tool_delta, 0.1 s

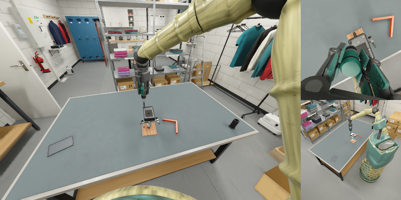R -47 357 579, 0 100 1, 82 1 -57, 32. Base. Head 11 36. Camera 708, 0 59 81, 100 0 0

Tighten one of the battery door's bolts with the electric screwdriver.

R500500505500500500478 B500500500
